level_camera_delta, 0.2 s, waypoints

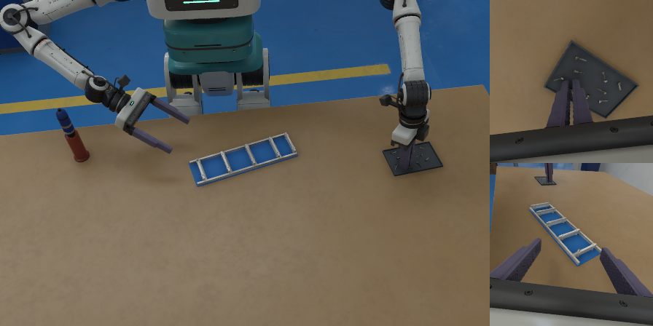R -250 1067 958, 85 42 -32, -35 0 -94, 109. L 409 1143 886, 9 99 -7, 61 0 79, 6. Base. Camera 1920, -4 78 62, 100 5 0

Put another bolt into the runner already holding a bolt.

L500498500500500500494 B500500500
